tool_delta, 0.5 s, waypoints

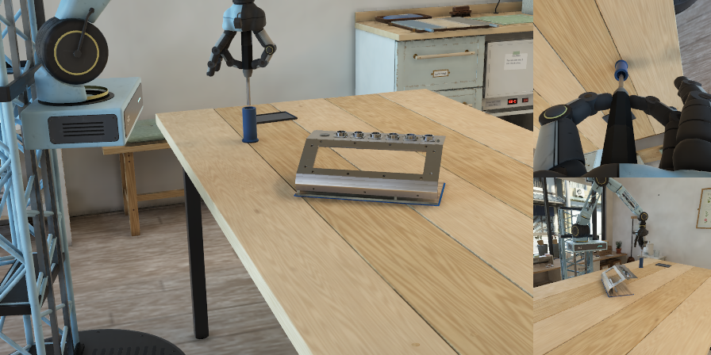R -67 369 2147, 0 100 5, -98 -1 21, 21, tips 0 -26 158, 30 94 176, 0 19 160, -30 95 176. Camera 579, -1 31 95, 100 3 0

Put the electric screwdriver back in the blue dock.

R503500555500500500485t500513493i500500500m500480489r500500500
